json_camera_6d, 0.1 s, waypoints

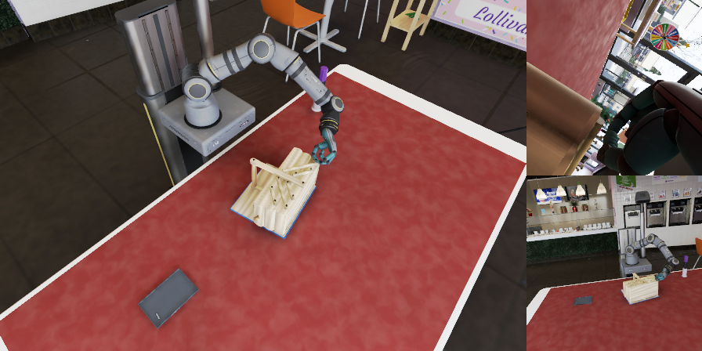R 173 -47 1034, -75 66 -10, 62 63 -47, 0, tips 15 34 90, 16 44 91, 5 36 58. Base. Camera 946, 1 -61 -79
{"arm": {"position": [0.173, -0.047, 1.034], "rotation": [0.249, 0.417, 0.874, 0.618, 0.626, -0.475], "gripper": 0.000, "thumb": [0.015, 0.034, 0.090], "index": [0.016, 0.044, 0.091], "middle": [0.005, 0.036, 0.058]}, "base": [0.000, 0.000, 0.000]}

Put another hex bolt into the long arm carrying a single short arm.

{"arm": {"position": [0.173, -0.045, 1.035], "rotation": [0.249, 0.417, 0.874, 0.618, 0.626, -0.475], "gripper": 0.001, "thumb": [0.016, 0.035, 0.089], "index": [0.016, 0.043, 0.091], "middle": [0.006, 0.036, 0.057]}, "base": [0.000, 0.000, 0.000]}
